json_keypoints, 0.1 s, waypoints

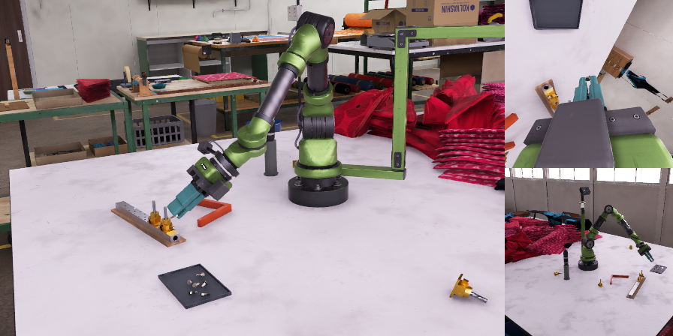R 478 -180 122, 45 -65 -62, 77 -7 64, 8. Camera 1451 399 540, -89 -36 -29, -37 93 -4
{"arm": {"points": [424.1, -102.9, 195.7, 467.4, -179.4, 112.9, 489.1, -181.4, 130.8]}}

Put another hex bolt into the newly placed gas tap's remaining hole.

{"arm": {"points": [410.8, -133.3, 218.0, 452.5, -200.1, 126.9, 462.7, -210.1, 141.1]}}
